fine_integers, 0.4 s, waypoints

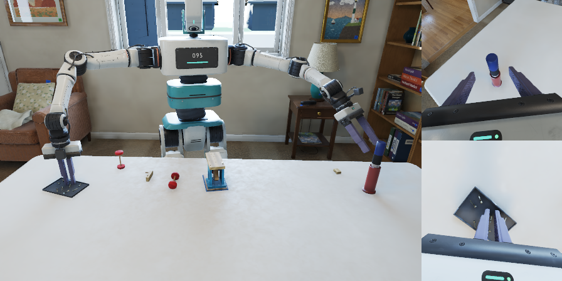R 402 -589 19, -1 0 -100, 1 100 0, 13. L 700 552 186, 62 35 -71, 48 -88 -1, 89. Base. Camera 1511 -280 642, -89 22 -40, 24 97 0
40232,-58856,1881,-200,-31356,-23,1298,70017,55200,18633,-26450,-6688,-10917,8937,0,0,0

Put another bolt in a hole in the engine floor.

40281,-58820,1347,-207,-31356,-24,1298,70038,55181,18725,-26450,-6690,-10926,8937,13,-12,-3
